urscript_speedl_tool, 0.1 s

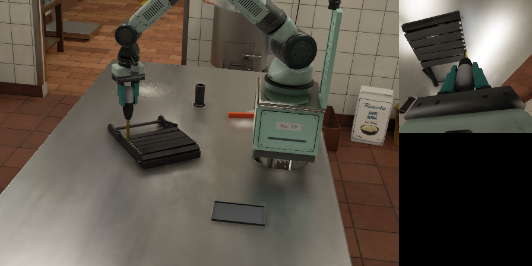R -192 689 1695, 0 100 0, -87 0 -50, 34. Camera 874, 3 42 91, 100 -6 0

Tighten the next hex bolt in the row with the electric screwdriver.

speedl(in_tool([0.000, 0.000, 0.000, 0.00, 0.00, 0.00]), a=5)
rq_move(255)
